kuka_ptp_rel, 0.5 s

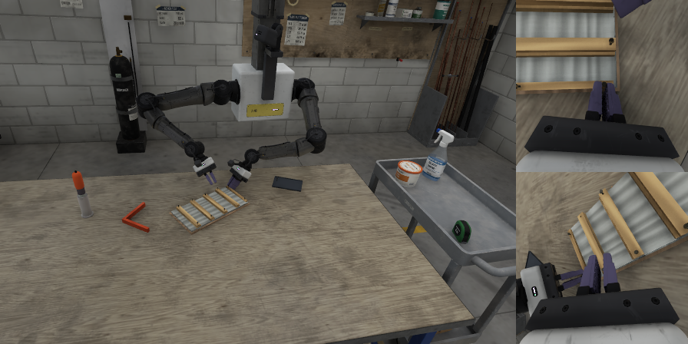R joints 49 85 -79 126 46 -25 -117, 430 -348 83, 62 38 -69, 13 -91 -38, 9. L joints 69 -5 -103 90 42 -47 -142, 401 -249 27, 24 -60 -76, -95 -29 -7, 6. Torso joints 269. Base. Camera 1700 -562 969, -80 27 -54, 28 96 6

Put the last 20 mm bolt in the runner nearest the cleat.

R: PTP_REL {A1 3.05, A2 -7.25, A3 -0.04, A4 4.38, A5 4.27, A6 -13.11, A7 42.85}
R: GRIP(9.4)
L: PTP_REL {A1 0.03, A2 0.02, A3 0.03, A4 -0.01, A5 -0.11, A6 0.07, A7 0.05}
L: GRIP(21.0)
SET_torso({t1 1.8})
